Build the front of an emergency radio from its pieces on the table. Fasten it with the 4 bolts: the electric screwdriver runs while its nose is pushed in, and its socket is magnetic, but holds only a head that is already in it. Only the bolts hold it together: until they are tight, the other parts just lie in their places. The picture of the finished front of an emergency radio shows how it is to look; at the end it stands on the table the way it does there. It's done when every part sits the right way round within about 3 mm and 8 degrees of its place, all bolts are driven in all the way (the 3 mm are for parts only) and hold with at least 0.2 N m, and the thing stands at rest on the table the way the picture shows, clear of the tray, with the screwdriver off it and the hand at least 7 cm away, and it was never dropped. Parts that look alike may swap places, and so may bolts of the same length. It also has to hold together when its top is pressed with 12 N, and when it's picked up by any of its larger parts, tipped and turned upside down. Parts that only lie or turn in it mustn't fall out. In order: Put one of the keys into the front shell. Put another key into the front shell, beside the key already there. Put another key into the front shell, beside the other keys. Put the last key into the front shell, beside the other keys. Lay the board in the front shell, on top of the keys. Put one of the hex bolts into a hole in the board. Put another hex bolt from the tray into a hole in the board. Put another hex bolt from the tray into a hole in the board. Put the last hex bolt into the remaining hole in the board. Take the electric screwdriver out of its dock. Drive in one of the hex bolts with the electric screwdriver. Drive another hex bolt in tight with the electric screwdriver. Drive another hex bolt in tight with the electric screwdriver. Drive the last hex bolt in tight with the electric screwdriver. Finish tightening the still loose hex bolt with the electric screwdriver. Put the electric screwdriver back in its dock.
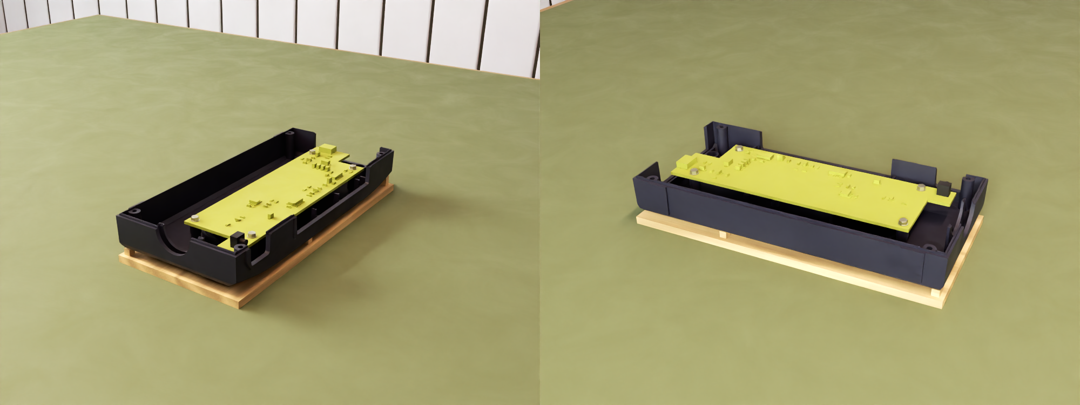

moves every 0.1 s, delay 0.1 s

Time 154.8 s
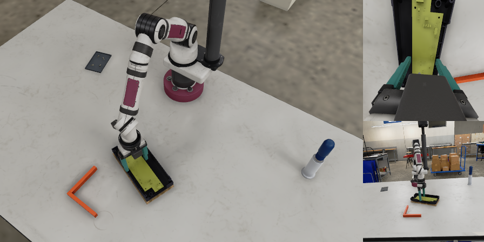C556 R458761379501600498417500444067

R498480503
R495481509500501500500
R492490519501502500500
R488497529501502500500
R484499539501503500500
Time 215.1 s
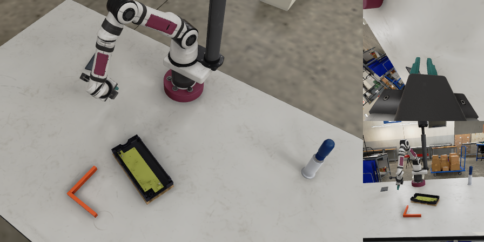C556 R430757460508582557438549438018

R485503548484513493500
R485503548483513496500
R484503548483512500500
R482503547484512503500
R480503547485511506500
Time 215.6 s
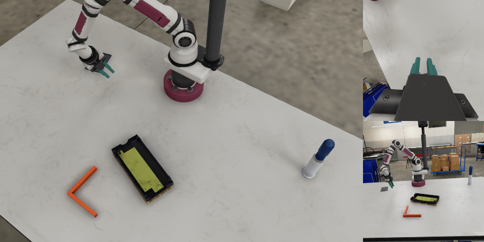C556 R421758485529593523428537441018

R479503547485511509500
R480502547487511511500
R481501546489510512500
R484501539492508510500
R489503529495505508500
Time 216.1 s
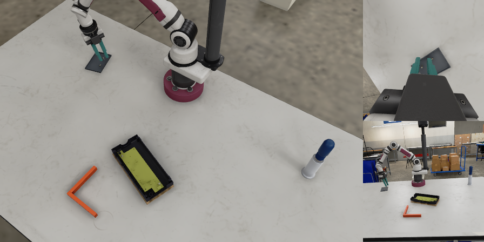C556 R410759509515598491413509451018

R494507516497503505500
R497511506
R499508502
R500503501
hold
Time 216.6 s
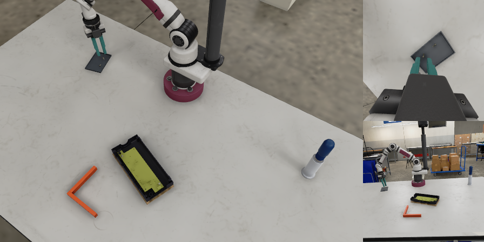C556 R407762517508599485411500455018

hold
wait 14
R500500500500500500493
R500501500
R500503500500501500500
R500505500
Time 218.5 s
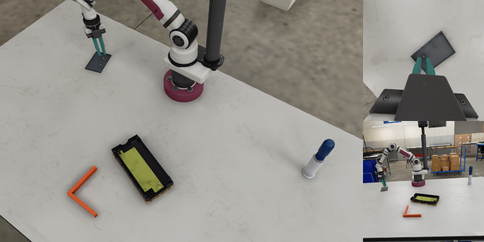C556 R407763517507599485410500456011

R500505500
R500505499
R500505499
R500505499
R500505500
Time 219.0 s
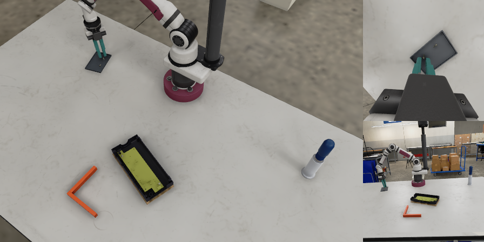C556 R407765517507599485410500456011

R500504500
R500503500
R500502500
R500502500
R500502500
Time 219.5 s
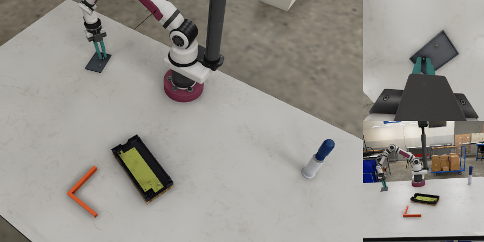C556 R407767517507599485410500456011

R500503500
R500503500
R500500500
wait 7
R500501500
R500501500500500500489
hold
hold
hold
hold
